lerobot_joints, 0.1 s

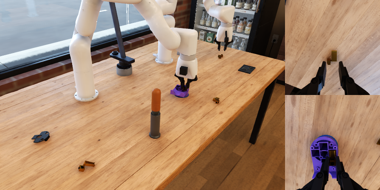R joints 52 21 -11 118 10 41 -71, 443 20 74, -1 5 -100, 97 26 0, 16. L joints 15 11 -66 138 17 38 -119, 320 662 83, 1 1 -100, -82 -58 -1, 31. Camera 1011 -902 645, -59 62 -51, 73 69 0
{"right_j1.pos": 52.1, "right_j2.pos": 20.9, "right_j3.pos": -10.8, "right_j4.pos": 117.8, "right_j5.pos": 10.3, "right_j6.pos": 40.6, "right_j7.pos": -70.9, "right_grip.pos": 18, "left_j1.pos": 14.7, "left_j2.pos": 11.4, "left_j3.pos": -66.1, "left_j4.pos": 138.1, "left_j5.pos": 17.0, "left_j6.pos": 38.1, "left_j7.pos": -119.1, "left_grip.pos": 35}

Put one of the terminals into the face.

{"right_j1.pos": 52.1, "right_j2.pos": 21.2, "right_j3.pos": -10.9, "right_j4.pos": 117.9, "right_j5.pos": 10.1, "right_j6.pos": 40.4, "right_j7.pos": -70.8, "right_grip.pos": 0, "left_j1.pos": 14.6, "left_j2.pos": 11.4, "left_j3.pos": -66.0, "left_j4.pos": 138.0, "left_j5.pos": 17.1, "left_j6.pos": 38.2, "left_j7.pos": -119.2, "left_grip.pos": 35}
